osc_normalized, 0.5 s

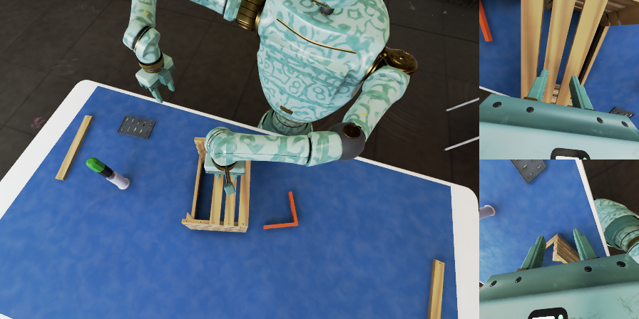R 449 -348 287, 0 1 -100, -100 0 0, 51. L 561 -24 219, 0 0 -100, 49 -87 0, 40. Base. Camera 750 132 910, -34 -20 -92, -54 84 2

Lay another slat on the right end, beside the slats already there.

[0.000, 0.000, 0.000, 0.000, 0.000, 0.000, 0.07, -0.167, 0.658, -0.023, -0.003, 0.000, -0.089, 0.22, 0.000, 0.000, 0.000]
